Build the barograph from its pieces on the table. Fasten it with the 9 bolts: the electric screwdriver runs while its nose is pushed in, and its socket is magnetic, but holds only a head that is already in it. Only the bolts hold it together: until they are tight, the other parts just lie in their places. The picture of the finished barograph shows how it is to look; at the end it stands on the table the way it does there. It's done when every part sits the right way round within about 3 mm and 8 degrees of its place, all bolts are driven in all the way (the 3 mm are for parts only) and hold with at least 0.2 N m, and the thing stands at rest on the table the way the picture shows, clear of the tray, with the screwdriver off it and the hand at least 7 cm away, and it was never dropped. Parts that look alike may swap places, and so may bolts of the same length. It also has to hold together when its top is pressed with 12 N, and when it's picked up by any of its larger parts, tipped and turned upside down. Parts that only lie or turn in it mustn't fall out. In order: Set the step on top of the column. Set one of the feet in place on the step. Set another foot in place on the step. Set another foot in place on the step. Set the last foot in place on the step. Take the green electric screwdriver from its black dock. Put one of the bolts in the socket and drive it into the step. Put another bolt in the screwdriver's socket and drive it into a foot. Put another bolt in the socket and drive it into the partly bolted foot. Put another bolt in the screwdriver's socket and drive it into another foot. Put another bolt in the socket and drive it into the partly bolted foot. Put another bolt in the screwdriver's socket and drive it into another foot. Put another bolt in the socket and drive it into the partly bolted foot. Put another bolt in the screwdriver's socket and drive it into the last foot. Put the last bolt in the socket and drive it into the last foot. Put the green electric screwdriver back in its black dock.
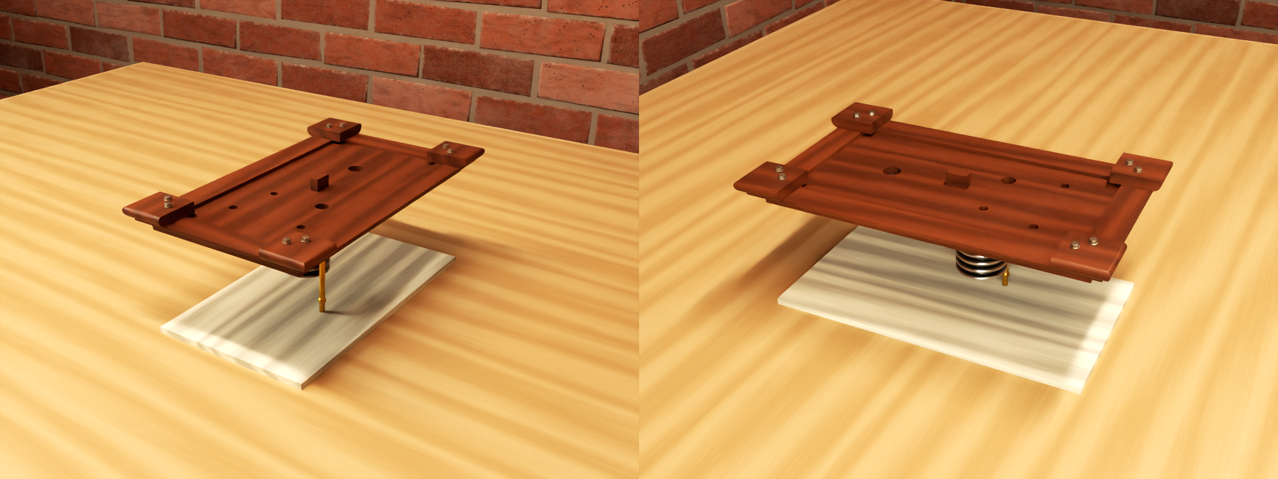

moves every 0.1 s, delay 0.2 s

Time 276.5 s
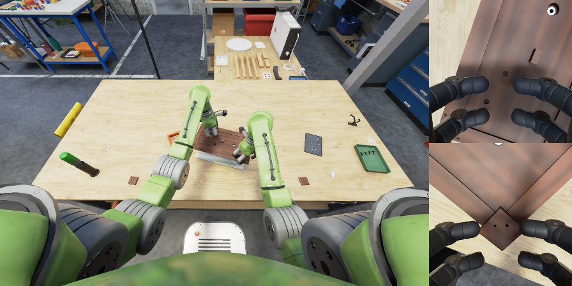C557 R535654332498600500589502545037t518473630i518526630m482526631r482474631e546611258 L498655369522597503504502400022t518519631i518481631m482481631r482519631e464614296

hold
hold
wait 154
R500499499500499500500 L500497499
R501499500500498500500 L499494499
R506500500500493500500e501507504 L493491495501495500500
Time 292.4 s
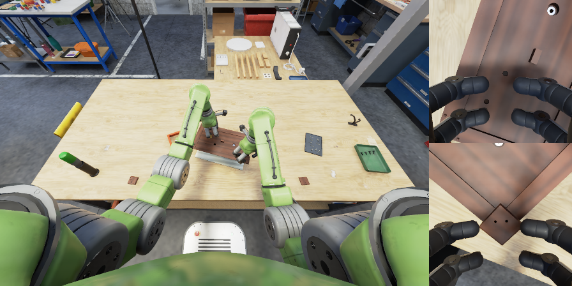C557 R535653332498600500589502545037t518473631i518527631m482526631r482474631e546611258 L498655369522597503504502400022t518519631i518481631m482481631r482519631e464613296

R511501500500487500500 L484490490501487500500t500501500i500499500m500499500r500501500
R517501501501479500500 L471492483502477498500
R522501501501471500500 L459495476503468497500
R526502501501466499500e504504504 L455500469503464497500t500505500i500495500m500495500r500504500
R529502503502463499500 L457502466503465497500t500501500i500499500m500499500r500501500
